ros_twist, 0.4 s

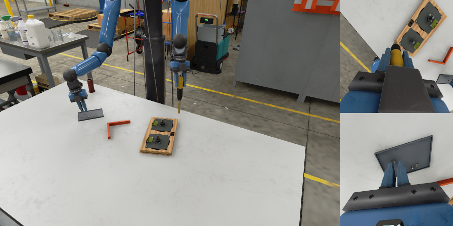R 548 -340 42, 3 16 -99, -36 92 14, 11. L 565 245 251, 27 6 -96, 39 -92 5, 31. Base. Camera 1657 290 791, -83 -8 -55, -9 100 1

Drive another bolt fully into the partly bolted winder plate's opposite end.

right_twist: {linear: {x: -0.004, y: -0.013, z: 0.001}, angular: {x: -0.16, y: 0.25, z: -1.73}}
right_gripper: {position: 0.010}
left_twist: {linear: {x: 0.000, y: 0.000, z: 0.000}, angular: {x: 0.00, y: 0.00, z: 0.00}}
left_gripper: {position: 0.000}
cmd_vel: {linear: {x: 0.000, y: 0.000}, angular: {z: 0.000}}
